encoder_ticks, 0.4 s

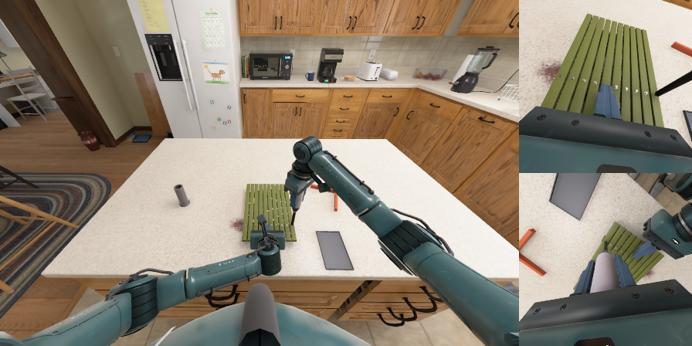R joints 52 17 -44 81 46 -110 -5, 523 -130 180, 0 0 -100, -71 71 0, 34. L joints 33 8 -77 83 -22 -71 -96, 500 -26 50, 83 0 -56, 0 -100 0, 0. Torso joints 455. Base. Head 0 39. Camera 114 0 634, 78 0 -63, 0 -100 0
2640,2237,1550,2967,2570,793,1995,34,2423,2139,1168,2993,1802,1238,952,0,455,0,0,2048,2049,2490

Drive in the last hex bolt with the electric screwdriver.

2637,2237,1549,2960,2569,800,1991,0,2422,2138,1168,2986,1810,1241,950,0,454,0,0,2048,2047,2490
